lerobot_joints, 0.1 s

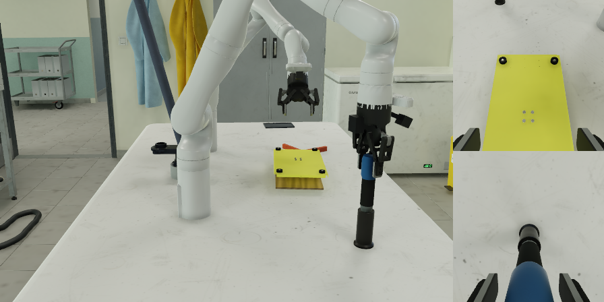R joints -20 27 8 91 -4 62 44, 488 -525 966, 0 1 -100, 27 -96 0, 58. L joints -38 48 -78 115 16 33 57, 403 63 974, -5 -67 -74, -100 8 0, 85. Camera 166 -1569 1303, -1 96 -28, 100 1 -1
{"right_j1.pos": -19.7, "right_j2.pos": 27.0, "right_j3.pos": 7.7, "right_j4.pos": 90.8, "right_j5.pos": -4.3, "right_j6.pos": 62.3, "right_j7.pos": 44.5, "right_grip.pos": 68, "left_j1.pos": -38.2, "left_j2.pos": 48.4, "left_j3.pos": -78.3, "left_j4.pos": 115.1, "left_j5.pos": 15.7, "left_j6.pos": 33.2, "left_j7.pos": 56.7, "left_grip.pos": 100}

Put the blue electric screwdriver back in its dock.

{"right_j1.pos": -19.7, "right_j2.pos": 26.7, "right_j3.pos": 7.7, "right_j4.pos": 89.8, "right_j5.pos": -4.2, "right_j6.pos": 63.7, "right_j7.pos": 44.4, "right_grip.pos": 68, "left_j1.pos": -38.2, "left_j2.pos": 48.4, "left_j3.pos": -78.3, "left_j4.pos": 115.1, "left_j5.pos": 15.7, "left_j6.pos": 33.2, "left_j7.pos": 56.7, "left_grip.pos": 100}
